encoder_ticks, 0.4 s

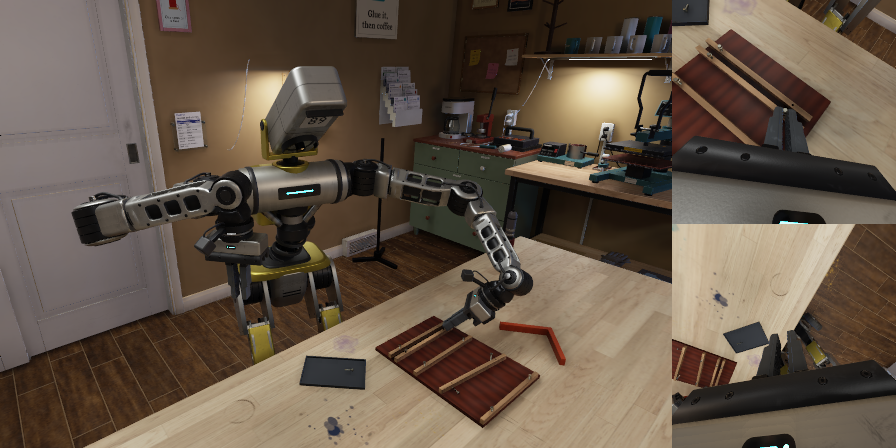R joints 97 55 -77 114 -79 105 96, 386 -223 256, 0 0 -100, -57 -82 0, 11. L joints 80 54 -109 68 -48 87 45, 396 305 40, -45 -52 -73, -69 72 -9, 6. Torso joints 367. Base. Camera 1121 -346 679, -85 38 -36, 41 91 0
3147,2676,1172,3348,1150,3244,3140,11,2963,2666,804,2823,1507,3039,2556,6,367,0,0,2048

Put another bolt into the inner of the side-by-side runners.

3147,2676,1172,3347,1150,3244,3140,11,2966,2670,804,2830,1504,3037,2561,0,367,0,0,2048
